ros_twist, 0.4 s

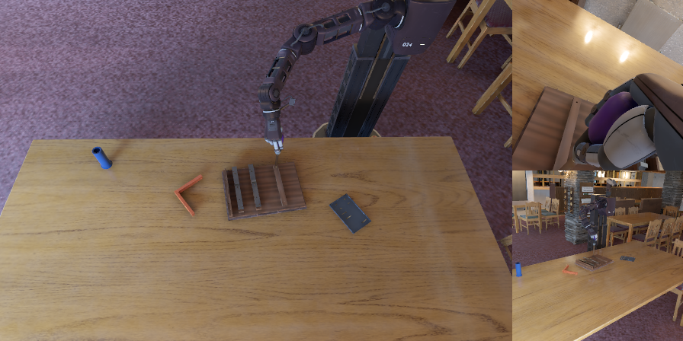R 471 -558 199, 3 25 -97, 99 -12 0, 19, tips 14 23 104, 19 53 105, 5 57 104, -9 36 47, -18 35 43. Base. Camera 1188 -701 1180, -52 4 -85, 5 100 2

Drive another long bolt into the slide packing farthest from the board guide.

twist: {linear: {x: 0.000, y: 0.000, z: 0.006}, angular: {x: 0.00, y: 0.00, z: 0.00}}
gripper: {position: 0.005}
thumb: {thumb_x: 0.000, thumb_y: 0.000, thumb_z: 0.000}
index: {index_x: 0.000, index_y: 0.000, index_z: 0.000}
middle: {middle_x: 0.000, middle_y: 0.000, middle_z: 0.000}
ring: {ring_x: 0.000, ring_y: 0.000, ring_z: 0.000}
little: {little_x: 0.000, little_y: 0.000, little_z: 0.000}
cmd_vel: {linear: {x: 0.000, y: 0.000}, angular: {z: 0.000}}
